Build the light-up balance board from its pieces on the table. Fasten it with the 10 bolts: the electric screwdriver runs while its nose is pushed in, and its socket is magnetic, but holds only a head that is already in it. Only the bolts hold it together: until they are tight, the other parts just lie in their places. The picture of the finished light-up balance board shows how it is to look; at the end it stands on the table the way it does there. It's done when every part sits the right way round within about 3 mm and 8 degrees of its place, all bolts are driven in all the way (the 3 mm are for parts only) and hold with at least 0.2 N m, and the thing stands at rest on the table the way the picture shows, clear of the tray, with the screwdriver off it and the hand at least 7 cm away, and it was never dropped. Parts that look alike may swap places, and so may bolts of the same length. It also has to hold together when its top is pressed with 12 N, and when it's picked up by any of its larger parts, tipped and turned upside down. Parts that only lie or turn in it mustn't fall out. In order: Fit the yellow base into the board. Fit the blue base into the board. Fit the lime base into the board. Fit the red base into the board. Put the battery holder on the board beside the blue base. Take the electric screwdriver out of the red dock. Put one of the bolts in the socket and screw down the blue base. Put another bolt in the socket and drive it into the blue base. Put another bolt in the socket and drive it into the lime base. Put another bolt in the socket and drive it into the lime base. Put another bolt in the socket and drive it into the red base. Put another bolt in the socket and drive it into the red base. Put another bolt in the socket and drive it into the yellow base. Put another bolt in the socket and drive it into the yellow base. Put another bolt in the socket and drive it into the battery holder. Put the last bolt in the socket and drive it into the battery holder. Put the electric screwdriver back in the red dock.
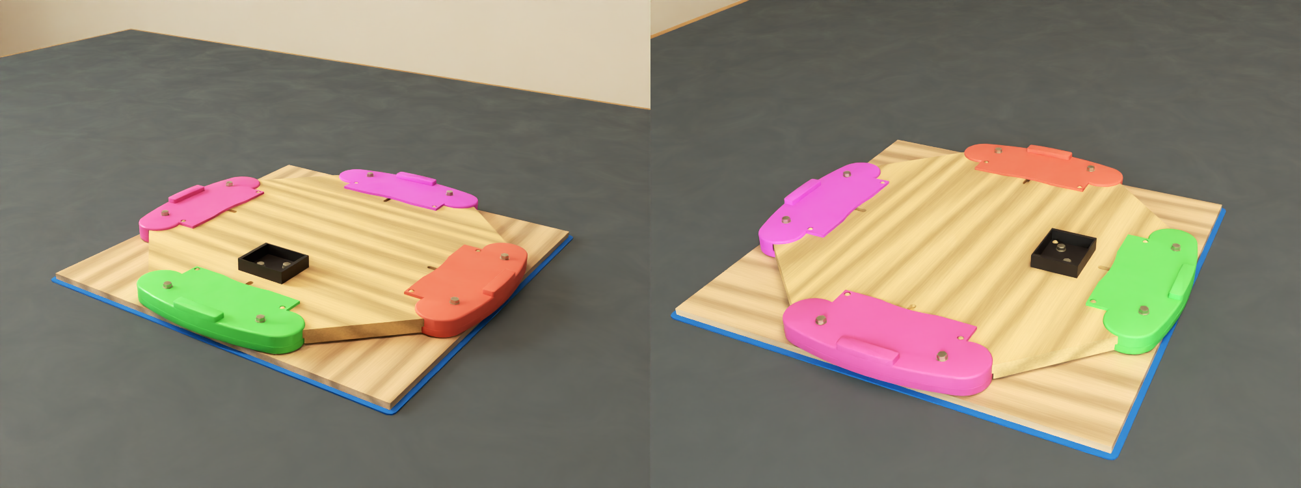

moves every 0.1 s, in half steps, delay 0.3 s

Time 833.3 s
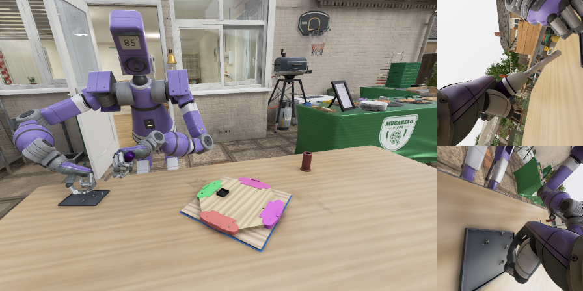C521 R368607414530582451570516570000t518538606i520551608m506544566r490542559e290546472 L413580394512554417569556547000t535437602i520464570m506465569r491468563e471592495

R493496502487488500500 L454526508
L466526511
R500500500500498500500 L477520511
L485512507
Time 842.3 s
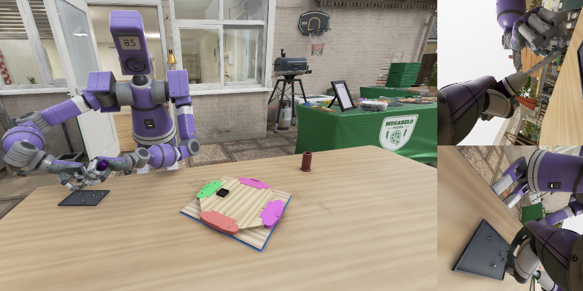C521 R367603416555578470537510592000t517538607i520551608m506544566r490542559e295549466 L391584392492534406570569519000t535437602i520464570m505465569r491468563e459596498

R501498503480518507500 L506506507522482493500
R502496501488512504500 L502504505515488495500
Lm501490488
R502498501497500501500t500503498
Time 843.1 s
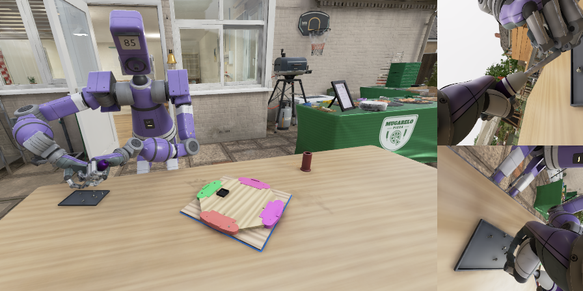C521 R366602415540572443552533579000t518539606i520550608m506544566r490542559e288543474 L394587394512554417569556546000t535437602i520464570m506465569r491468563e459594493

R483512504
R485512505
R488512504t501503499 L500498500502500501500i501492486
R490512503
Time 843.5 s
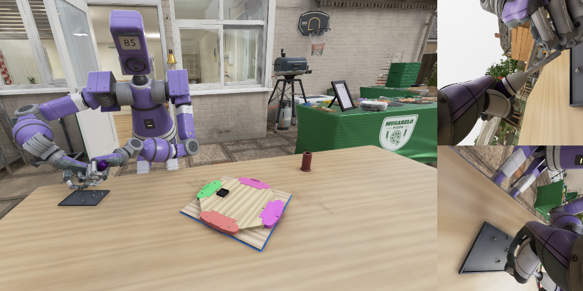C521 R364604416540572443553532579000t517539606i520549607m506544566r490542559e287542475 L394587394512554417569556546000t535437602i520464570m506465569r491468563e459594494

hold
Lm500490488
Ri500498499
hold
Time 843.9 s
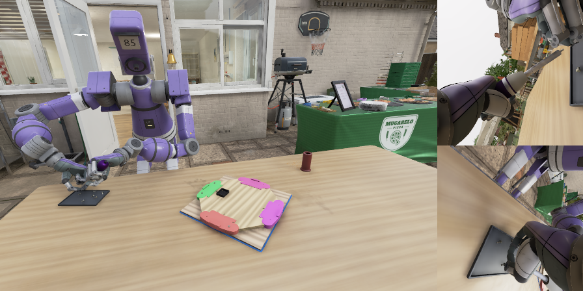C521 R362607417541572444552532579000t517539606i520549607m506544566r490542559e287542476 L394587394512554417569556546000t535437602i520464570m506465569r491468563e459594493

Lr500489490
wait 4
Lr499488490
Lm499489488
hold
hold
hold
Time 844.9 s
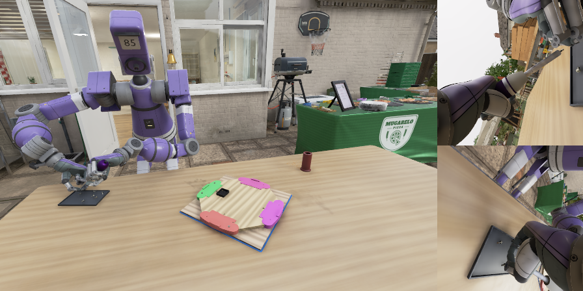C521 R362607417540572444552532579000t518539606i519549607m506544566r490542559e287542476 L394587394512554417569556546000t535437602i520464570m505465569r491468563e459594493

hold
hold
Lm500490488r498488491
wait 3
Lm501490488
hold
Li502492487
hold
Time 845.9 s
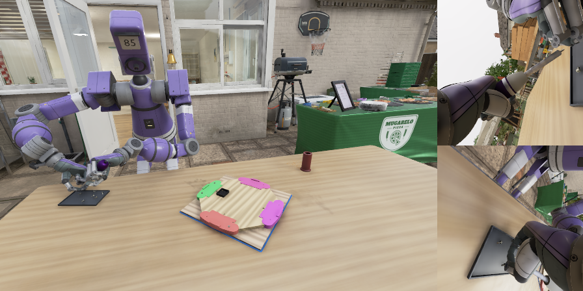C521 R362607417540572444552532579000t518539606i519549607m506544566r490542559e287542476 L394587394512554417569556546000t535437602i520464570m506465569r491468563e459594493

hold
Lr499489490
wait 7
Lm500489488
Li501492487r500488491
hold
hold
hold
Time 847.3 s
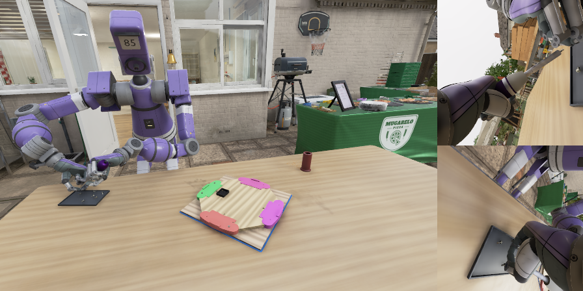C521 R362607417540572444552532579000t518539606i519549607m506544566r490542559e287542476 L394587394512554417569556546000t535437602i520464570m506465569r491468563e459594493

hold
Lm499490488
Lr499489490
L504494500
L511488498
L524480494
L535474492501500498500r498488490
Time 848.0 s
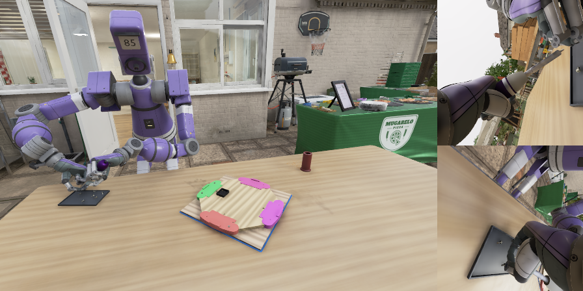C521 R362607417540572444552532579000t518539606i519549607m506544566r490542559e287542476 L394587394512554417569556546000t535437602i520464570m505465569r491468563e459594493

L552466486501498492500m500490488e552476477
L570464479499496487500
L585462474496494482500
L592464472498494478500
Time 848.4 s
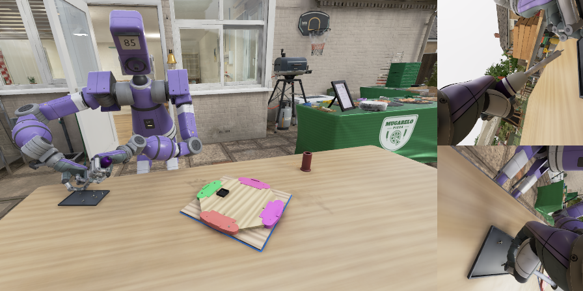C521 R362607417541572444552532579000t518539606i519549607m506544566r490542559e287542476 L401582392514554417570554546000t535437602i520464570m505465569r491468563e466591490

L589466474498494478500
L590468472498494478500m501490488e568456485
L592474472498494478500r499488491
L596476472496494475500
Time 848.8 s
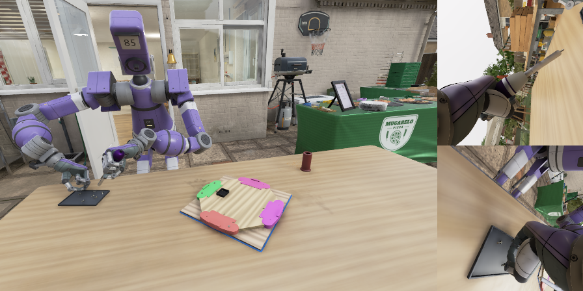C521 R362607417541572444552532579000t518539606i519549607m506544566r490542559e287542476 L417576388523549416575546548000t535437602i520464570m505465569r490468563e476586487

L600478471496494475500
L600478473496494475500e561452504
L600478473496494475500
L602480472495494474500
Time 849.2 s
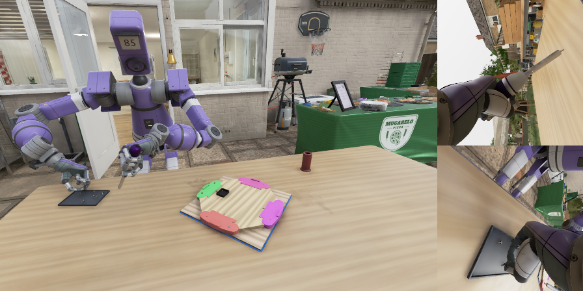C521 R362607417541572444552532579000t518539606i519549607m506544566r490542559e287542476 L439569381536540416580533550000t535437602i520464570m506465569r491468563e492575486

L600482471496494475500
L598486473496494477500m500490488
L593490473496494477500
L597496475496492475500
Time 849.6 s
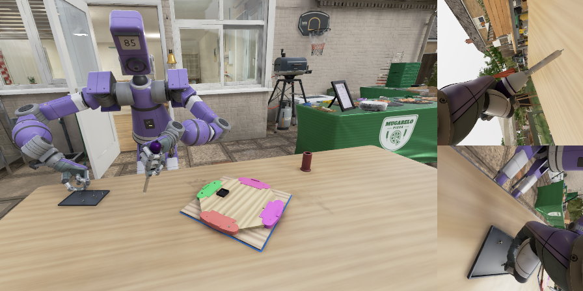C521 R362607417541572444552532579000t518539606i519549607m506544566r490542559e287542476 L458566376545531416583521552000t535437602i520464570m506465569r491468563e500568487

L599498475496494475500e524470509
L602500474496494475500
L588504475497494480500
L570514479497496484500r500489490
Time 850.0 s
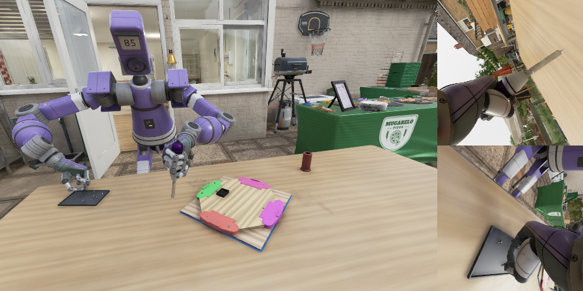C521 R362607417540572444552532579000t518539606i519549607m506544566r490542559e287542476 L479564371553519418583508555000t535437602i520464570m506465569r491468563e507561489

L544520486498498489500
L524526494500498494500
L507522498
L503514499m499490488
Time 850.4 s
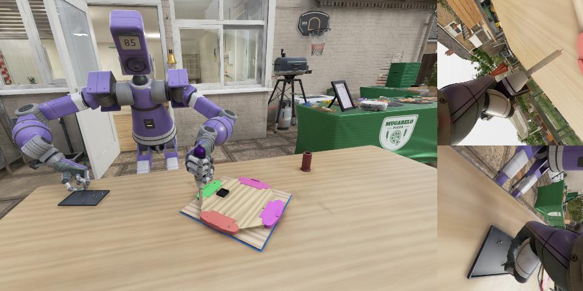C521 R362607417540572444552532579000t518539606i519549607m506544566r490542559e287542476 L497566366558508419581497558000t535437602i520464570m506465569r491468563e509558490

L500506500
L500504500
L500502500r499488490
hold
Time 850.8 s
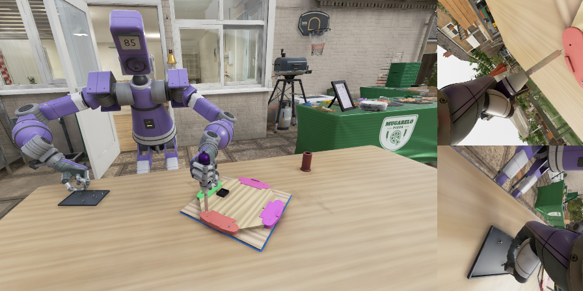C521 R362607417540572444552532579000t518539606i519549607m506544566r490542559e287542476 L498569366559508419581496559000t535437602i520464570m505465569r491468563e508561490

hold
hold
Lm500490488
Lr498489490
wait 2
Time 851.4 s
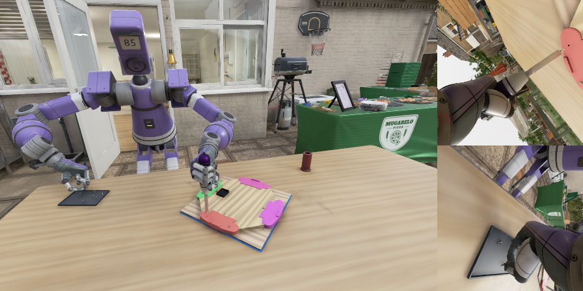C521 R362607417540572444552532579000t518539606i519549607m506544566r490542559e287542476 L498570366559508419581496559000t535437602i520464570m505465569r490468563e508561490

hold
hold
hold
Lr499488491
hold
hold
Lm501490488
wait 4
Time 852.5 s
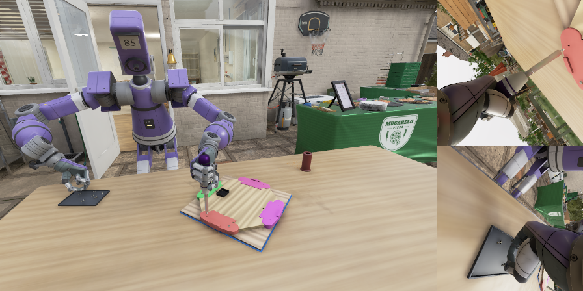C521 R362607417540572444552532579000t518539606i519549607m506544566r490542559e287542476 L498569366559508419581496559000t535437602i520464570m506465569r491468563e508561490

hold
hold
Lm500490487
Lr500489490
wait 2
Lm499490488
hold
L500502500
L499506502
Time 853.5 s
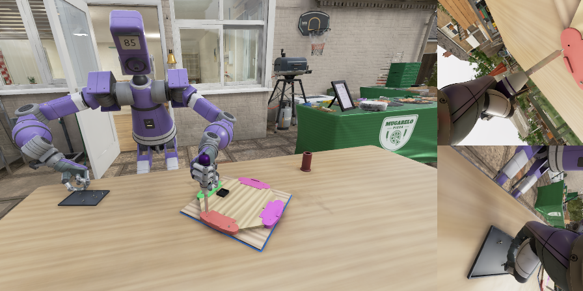C521 R362607417540572444552532579000t518539606i519549607m506544566r490542559e287542476 L498569366559508419581496559000t535437602i520464570m505465569r491468563e508561490

L497510501r499488491
L497508501
L498506499500500500500
L500506500
L500508500r498489490
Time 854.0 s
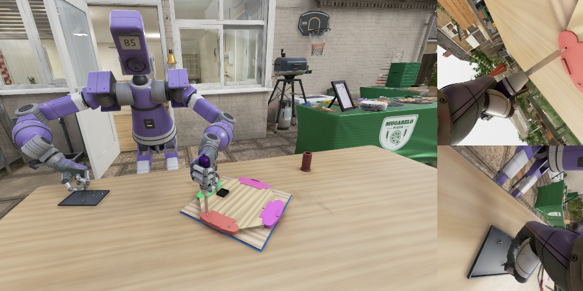C521 R362607417540572444552532579000t518539606i519549607m506544566r490542559e287542476 L498571366559508419581496559000t535437602i520464570m505465569r491468563e507562490

L499506502m500490488
hold
L500500500
hold
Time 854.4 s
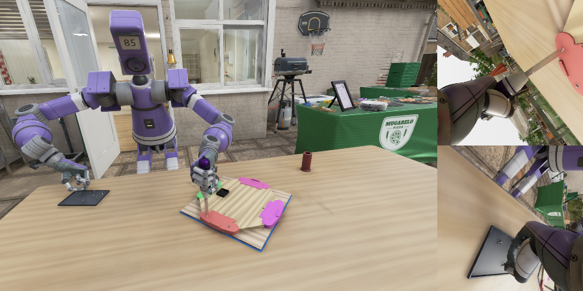C521 R362607417540572444552532579000t518539606i519549607m506544566r490542559e287542476 L498573366559507419581496559000t535437602i520464570m505465569r491468563e506563491

L500500500
hold
Lr499488491
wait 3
Lm501489488
hold
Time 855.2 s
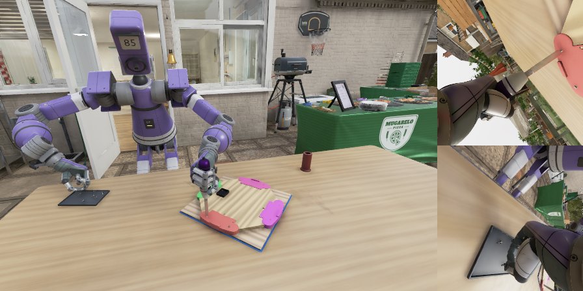C521 R362607417540572444552532579000t518539606i519549607m506544566r490542559e287542476 L498573366559507419581496559000t535437602i520464570m506465569r491468563e506564491

hold
hold
Lr499488490
hold
Lm500490488
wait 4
Lm499490488
L500506500
L500514500
L500520500
L500522500
hold
Lr500488490
